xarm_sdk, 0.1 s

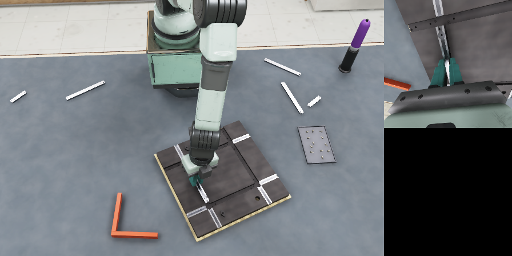R 457 10 45, 4 -9 -99, -39 92 -10, 13. Camera 1001 -31 1071, -58 3 -81, 5 100 0
arm.set_servo_cartesian([456.6, 9.9, 44.8, -174.2, -0.2, -157.2])
arm.set_gripper_position(115)

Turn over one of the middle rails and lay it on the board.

arm.set_servo_cartesian([456.6, 9.9, 42.8, -174.2, -0.2, -157.2])
arm.set_gripper_position(1)
